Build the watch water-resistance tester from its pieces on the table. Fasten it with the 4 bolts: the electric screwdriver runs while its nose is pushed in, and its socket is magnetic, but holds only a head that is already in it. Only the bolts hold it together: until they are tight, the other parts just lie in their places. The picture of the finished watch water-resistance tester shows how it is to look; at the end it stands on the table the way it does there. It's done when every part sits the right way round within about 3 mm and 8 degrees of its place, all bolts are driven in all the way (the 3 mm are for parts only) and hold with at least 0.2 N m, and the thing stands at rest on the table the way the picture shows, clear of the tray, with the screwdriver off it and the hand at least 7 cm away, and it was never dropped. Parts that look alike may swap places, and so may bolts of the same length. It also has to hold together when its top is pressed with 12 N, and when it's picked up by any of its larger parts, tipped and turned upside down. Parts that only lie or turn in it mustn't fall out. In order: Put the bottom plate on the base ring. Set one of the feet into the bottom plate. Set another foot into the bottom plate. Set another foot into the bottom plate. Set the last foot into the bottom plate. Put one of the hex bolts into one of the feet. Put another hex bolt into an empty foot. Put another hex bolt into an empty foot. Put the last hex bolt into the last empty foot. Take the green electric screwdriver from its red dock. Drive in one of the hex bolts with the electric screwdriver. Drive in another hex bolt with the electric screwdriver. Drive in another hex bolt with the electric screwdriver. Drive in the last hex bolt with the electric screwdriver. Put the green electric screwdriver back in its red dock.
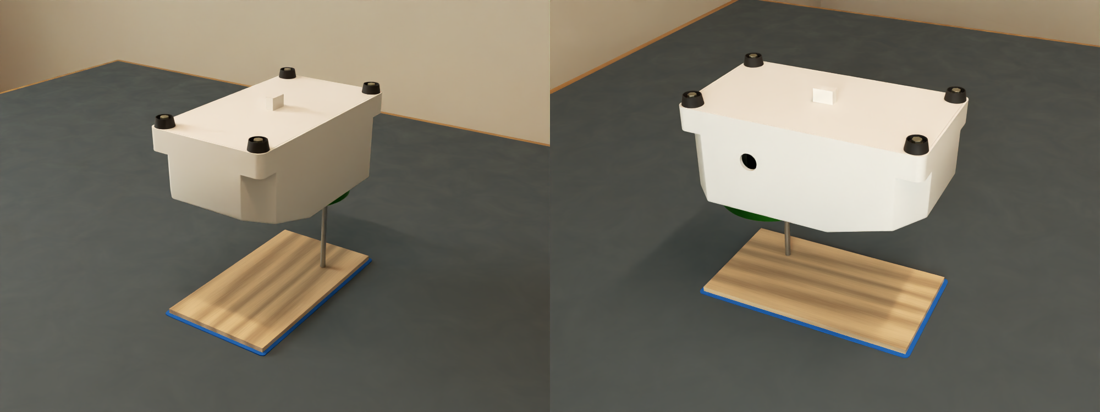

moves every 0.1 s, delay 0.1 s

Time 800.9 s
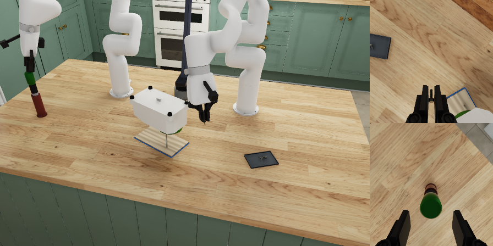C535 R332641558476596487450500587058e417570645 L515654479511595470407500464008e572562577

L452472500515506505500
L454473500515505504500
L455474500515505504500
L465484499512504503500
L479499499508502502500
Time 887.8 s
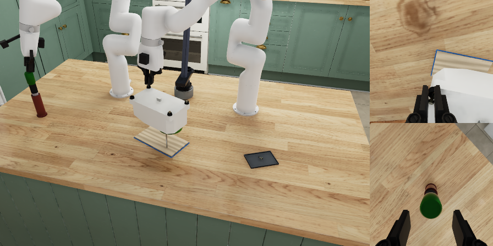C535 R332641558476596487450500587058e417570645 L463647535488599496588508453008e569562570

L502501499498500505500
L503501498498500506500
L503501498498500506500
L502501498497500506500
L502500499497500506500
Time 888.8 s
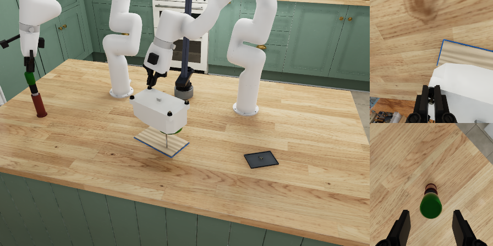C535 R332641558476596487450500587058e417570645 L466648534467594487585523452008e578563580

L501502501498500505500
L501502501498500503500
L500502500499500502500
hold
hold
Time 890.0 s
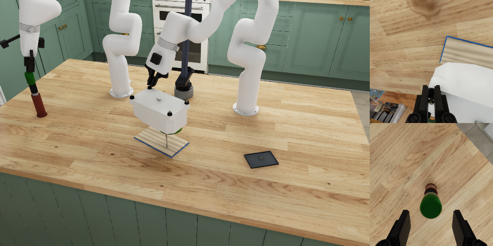C535 R332641558476596487450500587058e417570645 L466649534461591484583527451008e581563583

hold
L499501501
L500501500
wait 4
Le507496476
hold
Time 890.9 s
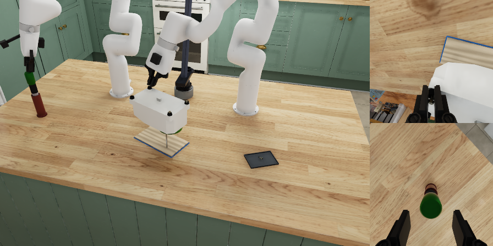C535 R332641558476596487450500587058e417570645 L466648534461591484583527451008e581563582

hold
hold
hold
hold
hold
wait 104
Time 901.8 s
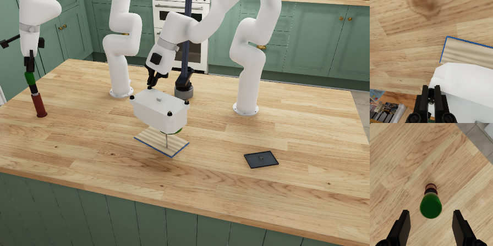C535 R332641558476596487450500587058e417570645 L466649534461591485583527451008e583562577

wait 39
L500501500
hold
hold
hold
hold
hold
hold
hold
hold
hold
hold
hold
hold
hold
hold
hold
hold
hold
hold
hold
hold
hold
L500501500500500500514
L500501500500500500508
hold
hold
L500496500
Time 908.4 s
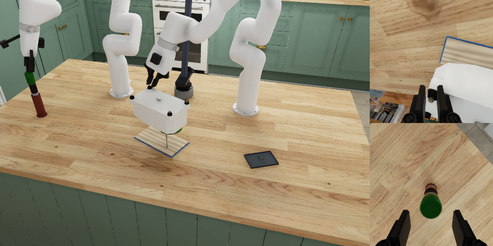C535 R332641558476596487450500587058e417570645 L466649534461591485583527451016e583562577

L499487500
L501479498501499500500
L506477496503497499500
L516480491506492499500
L532487483510484498500
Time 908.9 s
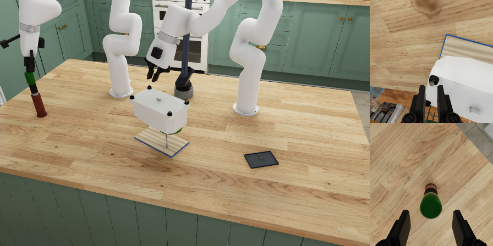C535 R332641558476596487450500587058e417570645 L468641533462591486585528455016e586563578

L544496475513478497500
L548497474515476497500
L548497475515476496500
L550497473514476495500
L550499473514476495496
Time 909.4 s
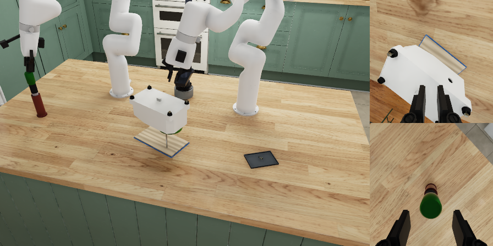C535 R332641558476596487450500587058e417570645 L491638520471596495596529500016e595566584

L550503473514477495500
L549506473514479496500
L548510473514482497500
L546513474514485498500
L546517475514486499500
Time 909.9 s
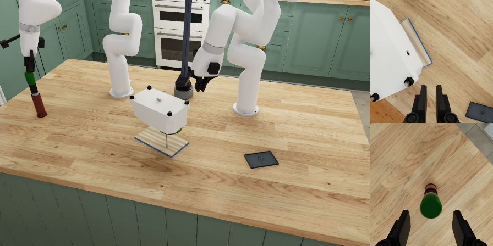C535 R332641558476596486450500587058e417570645 L518640506476597510589518542012e594567587

L543520476514489501500
L543525476515491502500
L540528478514494504500
L538531479513497506500
L538534480513498508500
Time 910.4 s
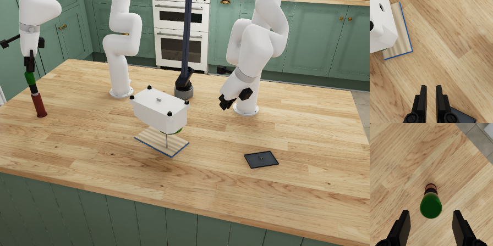C535 R332641558476596487450500587058e417570645 L540653493468590531580508559012e586563574

L537534482513498508500
L538534481514498508500
L536533481514499508500
L536534481513499508500
L536535480514499509500
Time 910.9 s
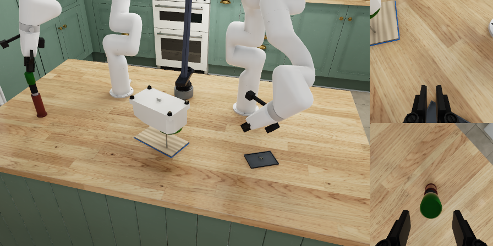C535 R332641558476596487450499587058e417570645 L560671482455574551578504563012e571566542

L534535482514499509500
L529534484512499507500
L524534487509499505500
L512528493505500503500e514528476
L504519497502500501500
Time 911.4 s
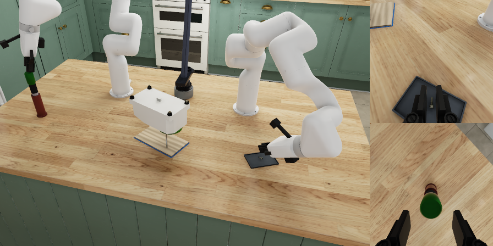C535 R332641558476596487450499587058e417570645 L576689474446555563576500565012e571589509

L500508499
hold
hold
hold
hold
hold
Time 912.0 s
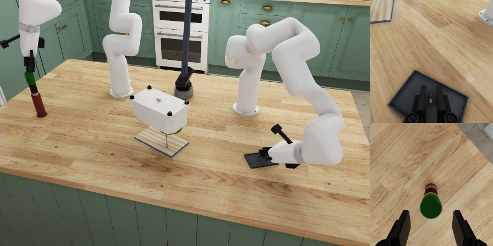C535 R332641558476596487450500587058e417570645 L576692473446554564576500565012e573592506

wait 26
L500501500
L500502500
L499504500
L499505500
L499505500
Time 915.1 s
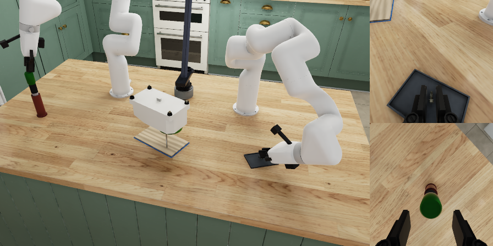C535 R332641558476596487450500587058e417570645 L576693473446554564576500565012e573593506

L500505500e504501499
L500505501
L500505501
L499505500
L500505500
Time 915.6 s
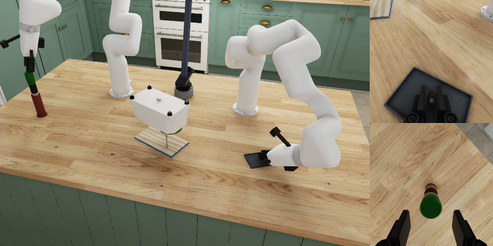C535 R332641558476596487450500587058e417570645 L576696474446554564576500564012e574594505

L501504500
L500503500
L500500500
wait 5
L500500500500500500494
L500500500500500500494
L500500500500501500494
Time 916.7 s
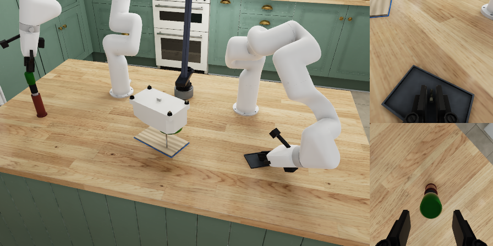C535 R332641558476596487450500587058e417570645 L576697474446554564576500565011e574594504

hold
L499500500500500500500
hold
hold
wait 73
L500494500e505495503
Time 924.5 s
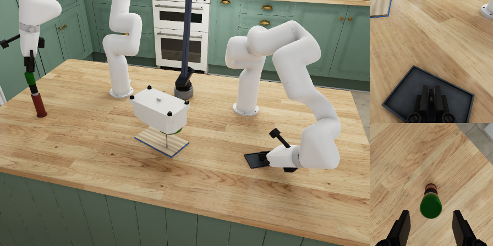C535 R332641558476596487450500587058e417570645 L576697474446554564577500564008e574594504

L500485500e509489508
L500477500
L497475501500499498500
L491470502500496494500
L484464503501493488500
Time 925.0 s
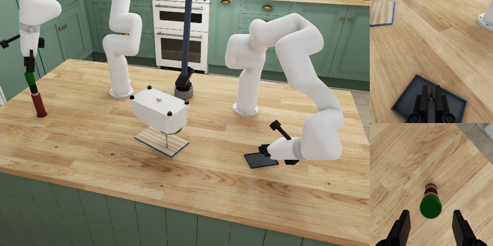C535 R332641558476596487450500587058e417570645 L575687474447556563576498565009e576588509

L479461505501491484500
L476458507501489482500
L477459507501488482500
L476460506501488483500
L474460507500487483500
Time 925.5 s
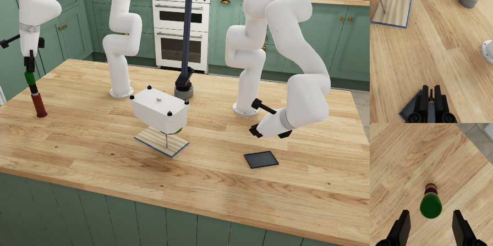C535 R332641558476596487450500587058e417570645 L563666477454570555558477578008e571571530

L474461507500486483500
L471463508499486484500
L469467509499487485500
L467471509499486486500
L463473510498486487500
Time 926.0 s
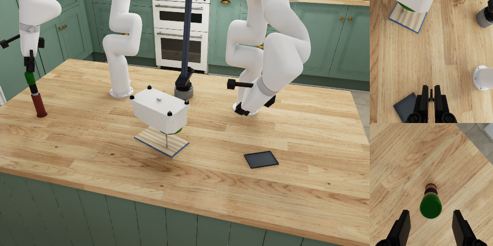C535 R332641558476596487450500587058e417570645 L548646482465583543526465590008e575562554

L462478510498486487500
L458482511498486488500
L455487512498487489500
L455491512497487490500
L454495513497488491500
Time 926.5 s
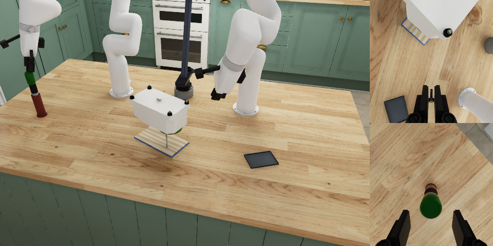C535 R332641558476596487450500587058e417570645 L525636488475592531494467594008e579561566

L454498513497488492500
L453501513497489493500
L453502514496489493500
L452501514496489493500
L451500513496489493500
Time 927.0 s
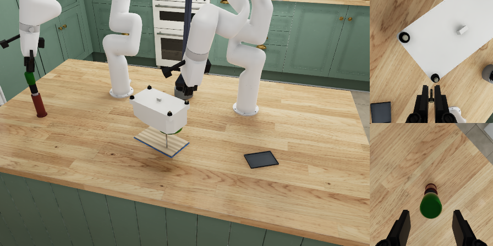C535 R332641558476596487450500587058e417570645 L500636495484596521469475592008e575561566

L452502512496488494500
L451501513496488494500
L452501513496489494500
L453502514496489494500
L453502514495488495500
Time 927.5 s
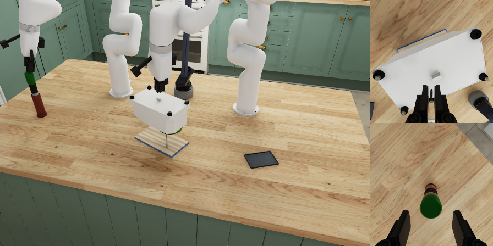C535 R332641558476596487450500587058e417570645 L474636502493599511448486584008e565562559

L454502513495488495500
L456502512495489495500
L460503512495491496500
L469505509496493497500
L482512506498495498500
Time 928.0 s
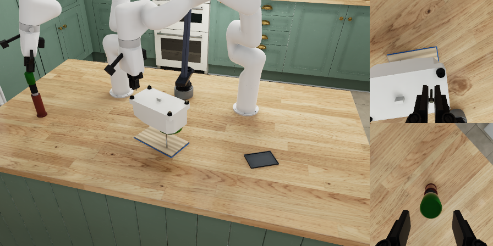C535 R332641558476596487450500587058e417570645 L451638509500600502432499573008e550568550

L492511502
hold
hold
hold
hold
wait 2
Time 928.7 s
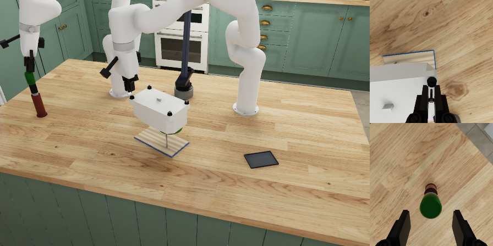C535 R332641558476596487450500587058e417570645 L447641510501600501429500571008e546570549

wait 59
L500501500
L500503500
L500504500
L500505500
L500505500
L500505500
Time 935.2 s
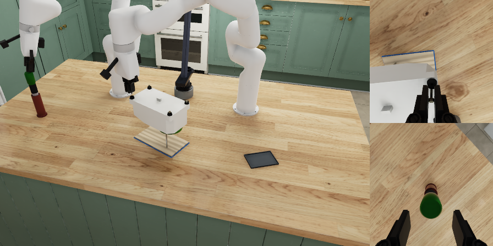C535 R332641558476596487450500587058e417570645 L447642510501600501429500571008e546570549

L500504500
L500503500
L500504500
L500503500
L500504501
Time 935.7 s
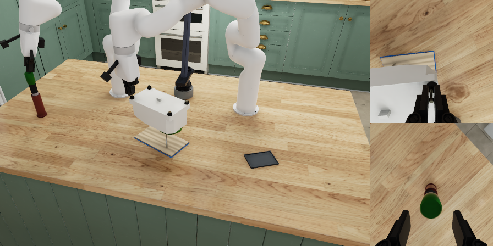C535 R332641558476596487450500587058e417570645 L447645510501600501429500571008e545570549

L500502500
L500502500
hold
L500500500
hold
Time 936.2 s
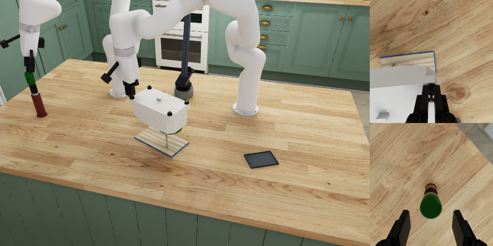C535 R332641558476596487450500587058e417570645 L447646510501600501429500571008e545570548

hold
hold
hold
hold
hold
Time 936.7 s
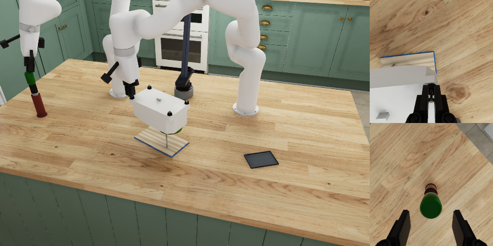C535 R332641558476596487450500587058e417570645 L447646510501600501429500571008e545570548

L500500501
L500501501
hold
L501502500
L501502500
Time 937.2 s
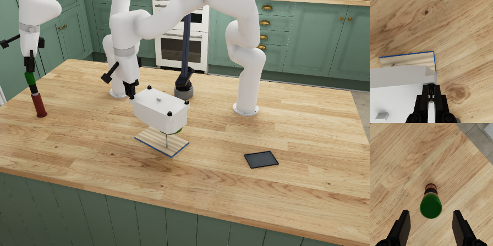C535 R332641558476596487450500587058e417570645 L447646511501600501429500571008e545570549

L501502501
hold
L501502500
L500502500500500499500
L500502500501500498500
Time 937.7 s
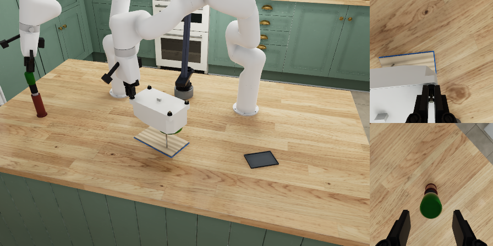C535 R332641558476596487450500587058e417570645 L448647511501600501429500571008e546570549

L500502500502500497500
L500502499503500496500
L499502499503500496500
L499502499504500496500
L498502499504500495500
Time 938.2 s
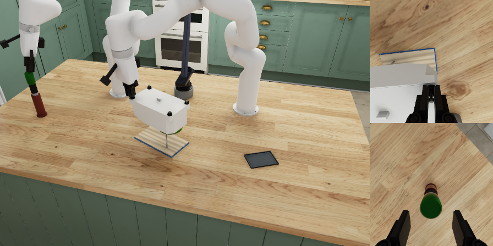C535 R332641558476596487450500587058e417570645 L447647511507600504430501571008e542572546

L498501499504500495500
L498501499503500495500
L498500498503500496500
L498501498504500495500
L498501498504500495500
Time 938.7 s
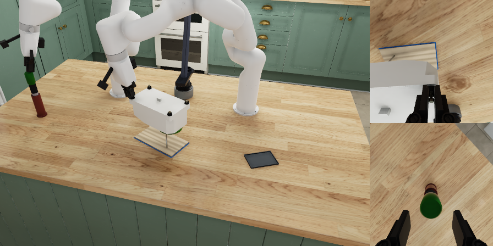C535 R332641558476596487450500587058e417570645 L447647510515598511430503571008e535578542

L498502499504500495500
L498501499504500495500
L499502499504500495500
L499502499504500495500
L499502499503500496500
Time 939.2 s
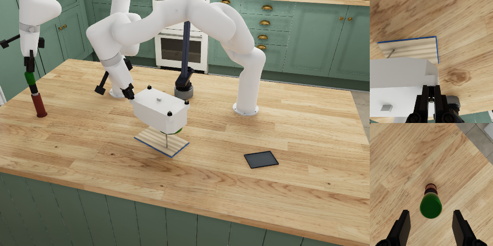C535 R332641558476596487450500587058e417570645 L446648510525595519430504571008e527586538

L499503499503500496500
L499502499502500497500
hold
L500500501501500499500
L500501501
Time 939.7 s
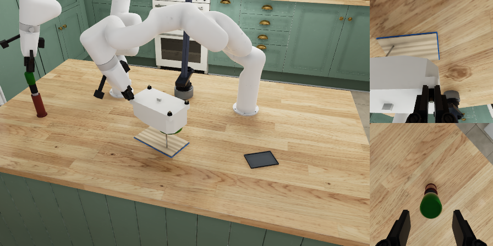C535 R332641558476596487450500587058e417570645 L445649509530592523430505571008e522594536

L500503501
hold
L499502500
L499502499
hold
